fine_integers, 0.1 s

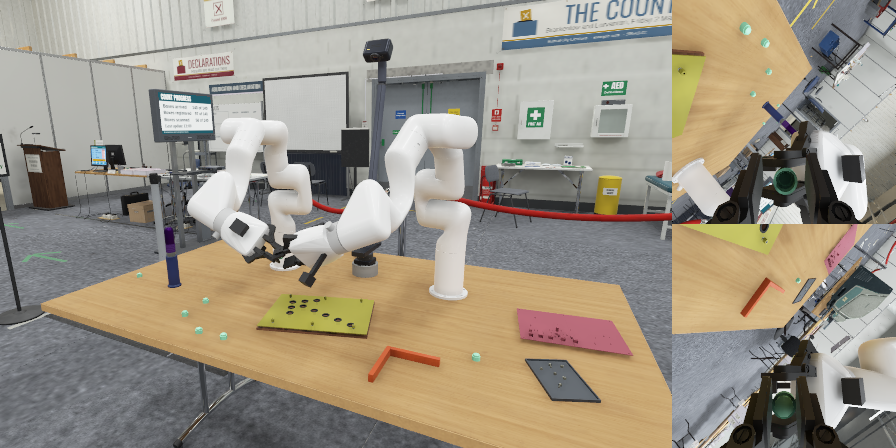R 549 -28 238, -2 91 -41, -64 30 71, 19. L 566 21 237, 3 -92 -40, 64 -29 71, 34. Camera 1371 569 547, -87 -44 -23, -45 89 -1
54861,-2813,23775,-8234,22248,14582,1873,56592,2141,23682,18810,7030,-4240,3429

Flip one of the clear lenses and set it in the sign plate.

54866,-2816,23783,-8235,22246,14581,1030,56673,2170,23671,18807,7028,-4232,1029
